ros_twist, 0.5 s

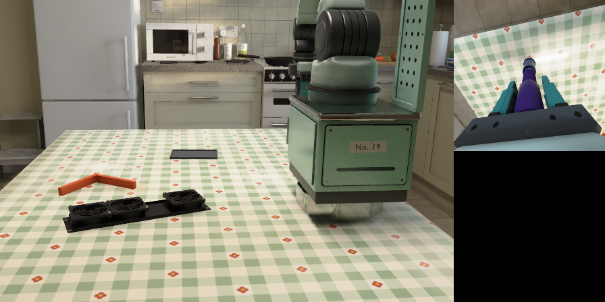R -35 -518 171, 0 0 -100, 0 100 0, 51. Camera 362 1009 400, -10 -96 -25, -100 10 1

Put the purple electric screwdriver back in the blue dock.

twist: {linear: {x: 0.000, y: 0.000, z: 0.031}, angular: {x: 0.00, y: 0.00, z: 0.00}}
gripper: {position: 0.060}
